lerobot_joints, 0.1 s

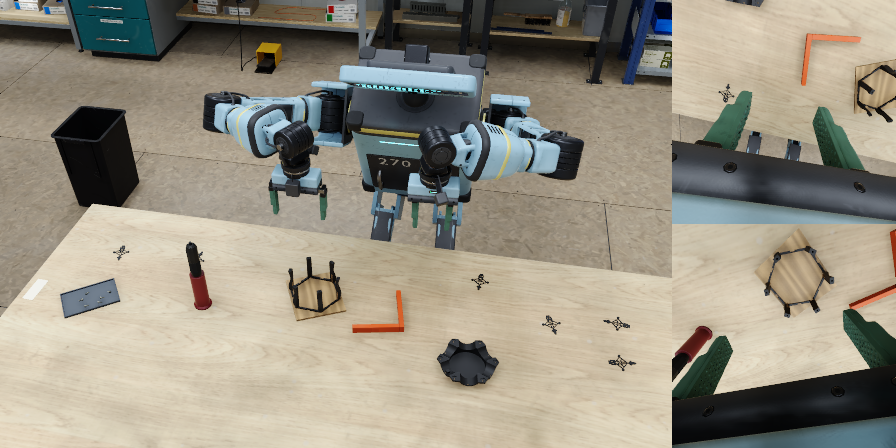R joints 147 48 -95 107 111 -99 60, 471 -232 1043, 0 0 -100, 0 100 0, 110. L joints 143 24 -85 88 -70 103 -109, 503 94 1084, 0 0 -100, 5 -100 0, 62. Torso joints 357. Base. Camera 1745 185 2098, -75 -19 -64, -23 97 -3
{"right_j1.pos": 146.8, "right_j2.pos": 48.1, "right_j3.pos": -94.9, "right_j4.pos": 107.0, "right_j5.pos": 110.9, "right_j6.pos": -98.5, "right_j7.pos": 60.0, "right_grip.pos": 100, "left_j1.pos": 142.9, "left_j2.pos": 23.6, "left_j3.pos": -85.5, "left_j4.pos": 88.5, "left_j5.pos": -70.0, "left_j6.pos": 103.4, "left_j7.pos": -108.9, "left_grip.pos": 56, "t1.pos": 356.8, "forward.pos": 0.0, "left.pos": 0.0, "turn_left.pos": 0.0}

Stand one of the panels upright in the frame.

{"right_j1.pos": 146.8, "right_j2.pos": 48.0, "right_j3.pos": -94.9, "right_j4.pos": 106.9, "right_j5.pos": 111.0, "right_j6.pos": -98.6, "right_j7.pos": 60.0, "right_grip.pos": 100, "left_j1.pos": 141.9, "left_j2.pos": 31.1, "left_j3.pos": -88.8, "left_j4.pos": 95.8, "left_j5.pos": -70.4, "left_j6.pos": 100.0, "left_j7.pos": -108.9, "left_grip.pos": 56, "t1.pos": 355.6, "forward.pos": 0.0, "left.pos": 0.0, "turn_left.pos": 0.0}
